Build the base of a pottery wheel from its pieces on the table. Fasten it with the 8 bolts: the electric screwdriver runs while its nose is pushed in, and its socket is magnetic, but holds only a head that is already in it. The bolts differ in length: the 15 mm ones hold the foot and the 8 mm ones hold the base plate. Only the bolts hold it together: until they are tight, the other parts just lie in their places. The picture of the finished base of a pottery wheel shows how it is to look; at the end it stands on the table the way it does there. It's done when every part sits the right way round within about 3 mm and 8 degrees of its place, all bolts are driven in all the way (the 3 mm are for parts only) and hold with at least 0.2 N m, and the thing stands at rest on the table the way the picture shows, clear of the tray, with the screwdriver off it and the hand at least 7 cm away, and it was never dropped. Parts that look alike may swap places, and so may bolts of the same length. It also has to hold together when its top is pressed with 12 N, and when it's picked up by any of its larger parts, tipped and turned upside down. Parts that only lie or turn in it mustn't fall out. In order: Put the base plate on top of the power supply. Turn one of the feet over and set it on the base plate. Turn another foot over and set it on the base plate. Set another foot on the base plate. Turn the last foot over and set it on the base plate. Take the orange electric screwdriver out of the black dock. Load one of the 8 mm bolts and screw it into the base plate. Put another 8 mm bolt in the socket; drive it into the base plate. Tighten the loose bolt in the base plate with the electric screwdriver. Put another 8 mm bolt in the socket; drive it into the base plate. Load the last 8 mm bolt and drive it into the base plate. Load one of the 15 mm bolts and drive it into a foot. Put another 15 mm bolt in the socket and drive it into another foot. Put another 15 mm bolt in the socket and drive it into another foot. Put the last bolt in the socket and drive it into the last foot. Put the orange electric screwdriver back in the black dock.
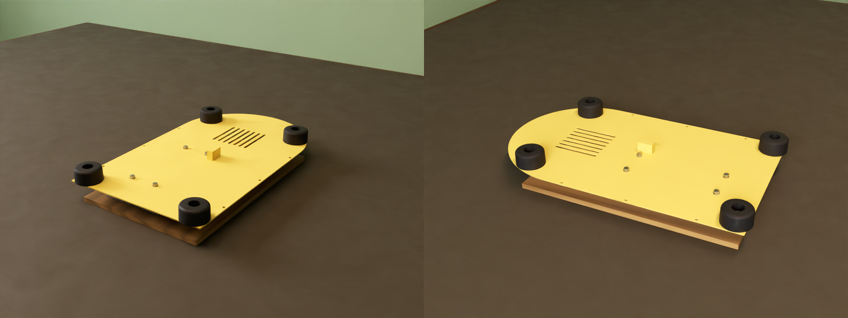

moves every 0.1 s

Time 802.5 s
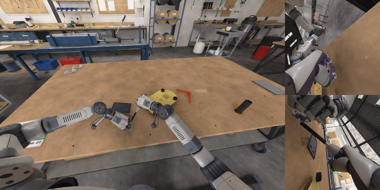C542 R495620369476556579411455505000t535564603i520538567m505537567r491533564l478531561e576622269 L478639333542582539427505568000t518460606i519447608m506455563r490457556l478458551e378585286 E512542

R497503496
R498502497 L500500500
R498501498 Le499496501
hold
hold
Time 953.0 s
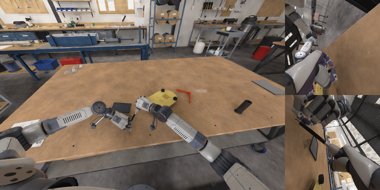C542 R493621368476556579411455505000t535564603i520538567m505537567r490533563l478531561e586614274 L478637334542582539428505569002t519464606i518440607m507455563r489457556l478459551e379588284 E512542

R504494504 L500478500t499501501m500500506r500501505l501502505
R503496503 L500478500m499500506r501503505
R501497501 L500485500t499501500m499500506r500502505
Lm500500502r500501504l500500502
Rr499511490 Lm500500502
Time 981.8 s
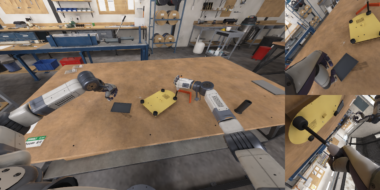C542 R565599409486508599402511485000t535564603i520538567m505537567r491533563l478531561e596594286 L452608365500600499463499407003t518466606i518440608m506456574r490460566l478461559e378577292 E512542

R501497500i500509490
R501492500
R500486500
R500476501
R500471500
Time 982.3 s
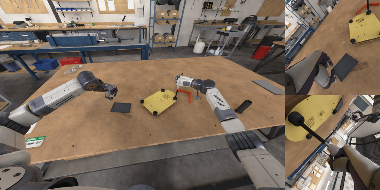C542 R565594409486507599402511486000t535564603i520538567m506537567r491533563l478531561e597593285 L451608365500600499463499407003t518466606i518440608m506456574r490460566l478461559e378577292 E512542

R500470500i501509490r498510490
R500473500
R500479500e507489501
R500486499
R500493499
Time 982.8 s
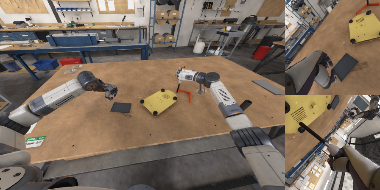C542 R566582409486506599402511486000t535564603i520538567m506537567r490533563l478531561e600588287 L451608365500600499463499407003t518466606i518440608m506456574r490460566l478461559e378577292 E512542

hold
hold
hold
hold
B501498500
B503492500
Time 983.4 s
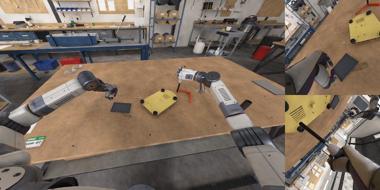C542 R566581409486506599402511486000t535564603i520538567m506537567r490533563l478531561e600588287 L452608365500600499463499407003t518466606i518440608m506456574r490460566l478461559e378577292 E512542

B506484500
B508477500
B511470500
B514464500
B515458500
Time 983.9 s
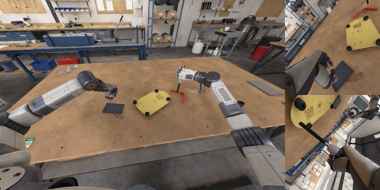C542 R566581409486506599402511486000t535564603i520538567m506537567r490533563l478531561e598588286 L452608365501600499463499407003t518466606i518440608m506456574r490460566l478461559e376577291 E512542

B517452500
Rr499511490 B519447500
B521443500
B522441500
B523437500
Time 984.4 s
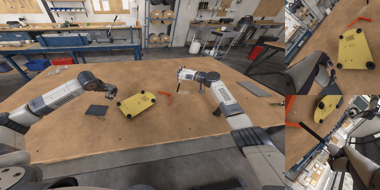C542 R566582409486506599402511486000t535564603i520538567m506537567r491533563l478531561e597588286 L452608365500600499463499407003t518466606i518440608m506456574r490460566l478461559e375577291 E512542

B524434500
B524433500
B524434500
Rl501508486 B524435500
B523436500
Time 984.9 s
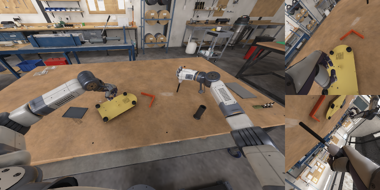C542 R566581409486506599402511485000t535564603i520538567m506537567r491533563l478531561e600588287 L451608365500600499463499407003t518466606i518440608m506456574r490460566l478461559e378577292 E512542

B522439500
B522442500
B520446500
B518450500
B516455501
